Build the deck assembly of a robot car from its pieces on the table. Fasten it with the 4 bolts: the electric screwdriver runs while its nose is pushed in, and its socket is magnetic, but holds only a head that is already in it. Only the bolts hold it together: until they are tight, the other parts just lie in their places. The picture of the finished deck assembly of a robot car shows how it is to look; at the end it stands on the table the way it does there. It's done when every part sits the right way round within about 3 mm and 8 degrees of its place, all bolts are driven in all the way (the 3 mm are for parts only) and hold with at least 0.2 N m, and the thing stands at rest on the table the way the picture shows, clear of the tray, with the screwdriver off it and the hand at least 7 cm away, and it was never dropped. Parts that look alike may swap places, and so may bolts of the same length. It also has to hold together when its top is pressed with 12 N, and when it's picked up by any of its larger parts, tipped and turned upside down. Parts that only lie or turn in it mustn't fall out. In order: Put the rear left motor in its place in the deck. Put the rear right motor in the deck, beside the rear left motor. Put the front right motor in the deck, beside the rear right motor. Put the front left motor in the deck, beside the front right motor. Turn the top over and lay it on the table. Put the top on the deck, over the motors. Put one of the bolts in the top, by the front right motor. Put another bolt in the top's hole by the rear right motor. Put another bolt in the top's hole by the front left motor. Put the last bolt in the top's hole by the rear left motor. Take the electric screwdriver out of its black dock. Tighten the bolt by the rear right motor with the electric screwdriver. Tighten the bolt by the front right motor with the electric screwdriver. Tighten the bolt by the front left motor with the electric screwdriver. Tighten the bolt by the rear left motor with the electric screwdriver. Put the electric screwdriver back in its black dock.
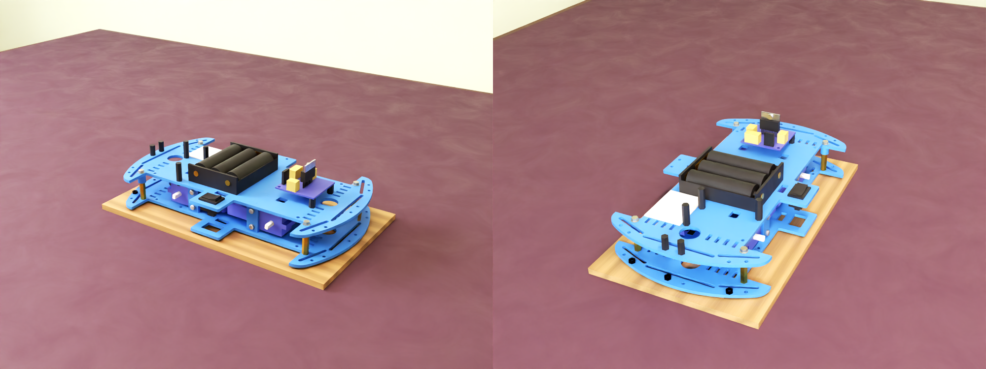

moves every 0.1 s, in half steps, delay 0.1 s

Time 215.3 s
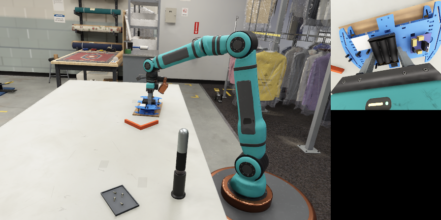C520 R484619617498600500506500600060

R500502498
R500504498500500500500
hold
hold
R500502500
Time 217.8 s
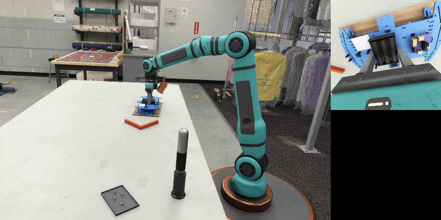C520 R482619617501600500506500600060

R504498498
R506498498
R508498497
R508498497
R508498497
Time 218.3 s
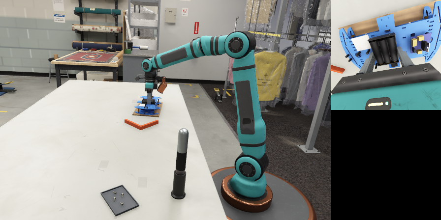C520 R483619617501600500506500600060

R504498498
R502498498
R498498498
R496498500
R496500500
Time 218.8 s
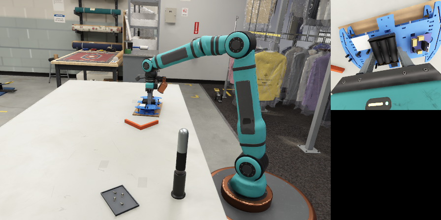C520 R483619617502600500506500600060

hold
hold
R504500498
R506500498500500500500
R508500498
R510502497
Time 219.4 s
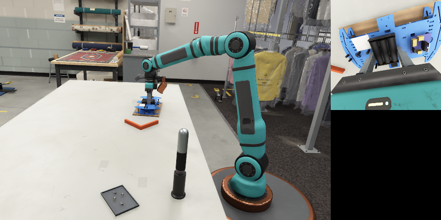C520 R483619617501600500506500600060

hold
R506500498
R502500498500500498500
R498500498
hold
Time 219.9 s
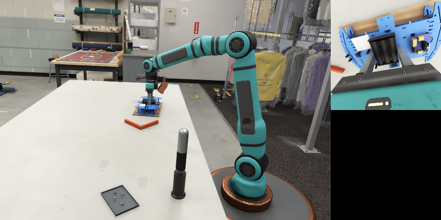C520 R483619617500600500507500600060

R496500500
R498500500
hold
R504500500
R506500500
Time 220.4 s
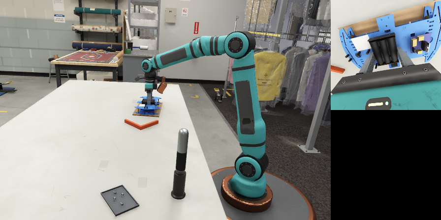C520 R483620617502600500507500600060

R508500499
R508500499
hold
R504500498
R500500498
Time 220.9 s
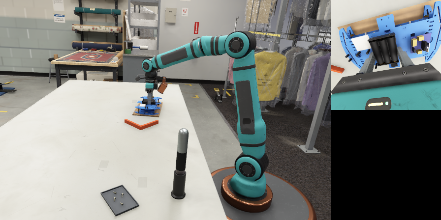C520 R483619617501600500506500600060

R498500498
R496500498
R496500498
hold
R500500498
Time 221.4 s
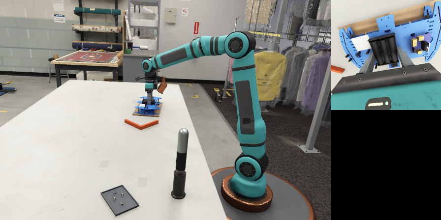C520 R483620617502600500507500600060

R502502498500500504500
R504502498
hold
hold
hold
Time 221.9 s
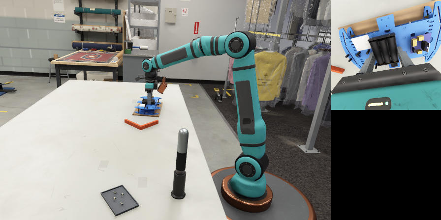C520 R483619617501600500506500600060

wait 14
R502500498
R500500498500500500500
R498500498
hold
hold
hold
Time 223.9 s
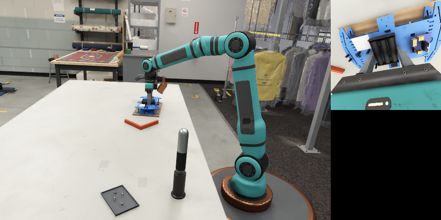C520 R483620617502600500506500600060

R504500498
R506500498
R508498497
R508498497
hold
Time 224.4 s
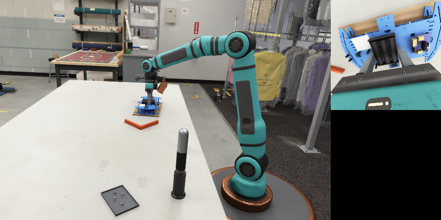C520 R483619617501600500506500600060

R502498500500500500500
R500500498
R498498498
R496498498
hold
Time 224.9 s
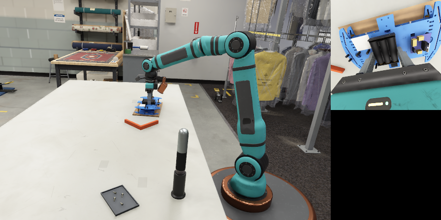C520 R483620617501600500506500600060

hold
R500500500
R504500500
R506500500
R508500499
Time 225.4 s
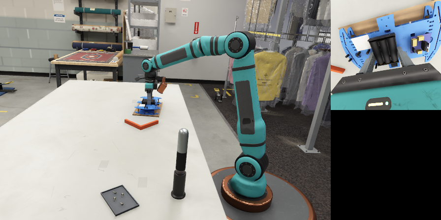C520 R483620617502600500507500600060

hold
hold
R502498500
R500498500
R496498500
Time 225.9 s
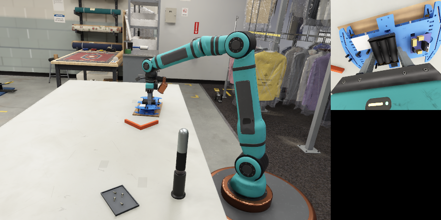C520 R483620617502600500506500600060

R496498498
R496498498
hold
R500498498
R502498498
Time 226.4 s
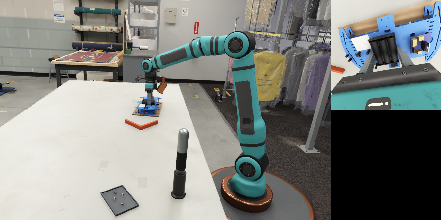C520 R483620617502600500507500600060

R504498498
R506498498
hold
hold
hold
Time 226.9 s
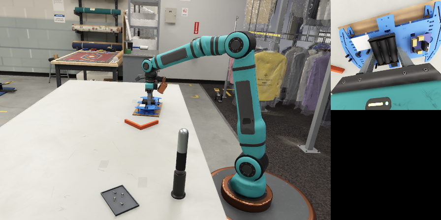C520 R483620617502600500506500600060

R500498500
R496498500
hold
R496498500
R498498500
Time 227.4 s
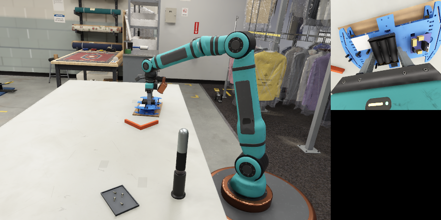C520 R483620617502600500507500600060

R500500500
R502500500
R502500500500500504500
hold
hold
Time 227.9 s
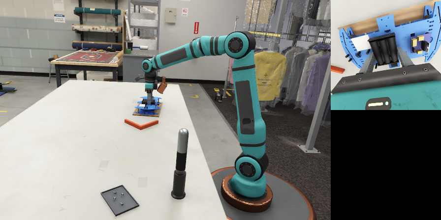C520 R483620617502600500507500600060

hold
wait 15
R500498498
R498498498
hold
hold
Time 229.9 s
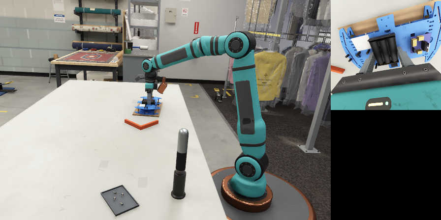C520 R483620617502600500507500600060

R500498498
R504498498500498502500
R506498498
R508498497
hold
hold
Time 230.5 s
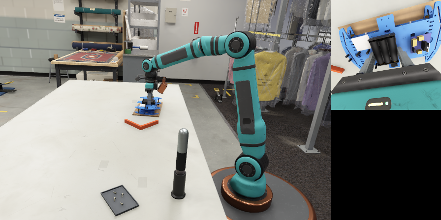C520 R483620617501600500506500600060

R500500500
R498500500
R494498500
hold
R496498500
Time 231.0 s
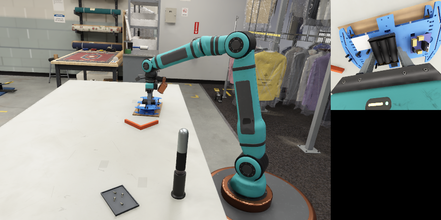C520 R483620617501600500506500600060

hold
R500498498
R504498498
R506498498
R508498498
hold
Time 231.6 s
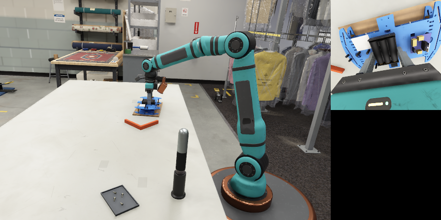C520 R483620617501600500506500600060

hold
R500498498
R498498500
R496498500
R496498500
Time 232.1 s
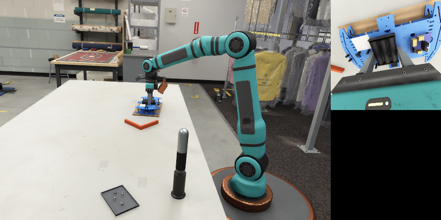C520 R483620617501600500506500600060

hold
hold
R500498500
R504498500
R506498500
R508498500
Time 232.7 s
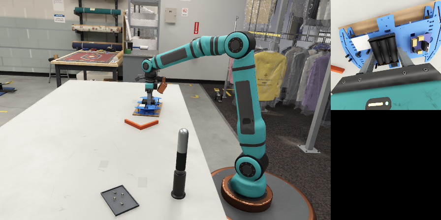C520 R483620617502600500506500600060

hold
R504498500
R500498498
R498498498
R496498498
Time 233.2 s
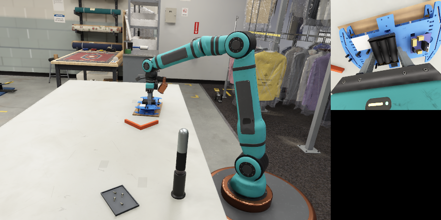C520 R483620617501600499506501600060

R496498498
R496498498
R500500498
R502500498
hold
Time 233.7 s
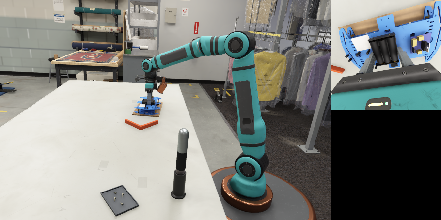C520 R483620617502600500506500600060

R504500498
hold
hold
hold
hold
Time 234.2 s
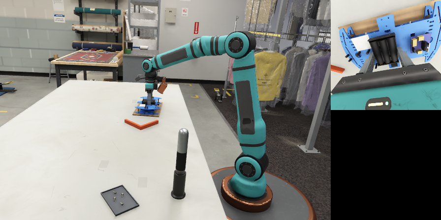C520 R483620617501600500506500600060

hold
hold
hold
hold
hold
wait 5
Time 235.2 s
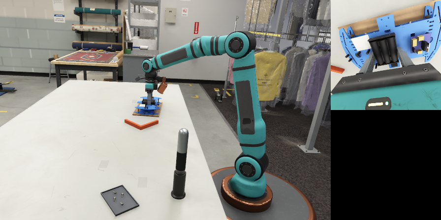C520 R483620617501600500506500600060

hold
hold
hold
R502500500500500502500
R504500500498500502515
R504500500498500502507
